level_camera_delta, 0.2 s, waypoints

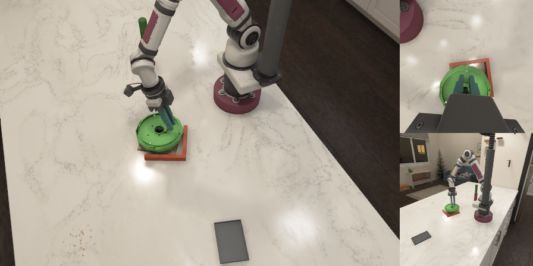R -97 860 690, 25 96 -8, -25 -2 -97, 11. Camera 943, -1 80 61, 100 1 0

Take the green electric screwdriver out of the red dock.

R477478518501511502501
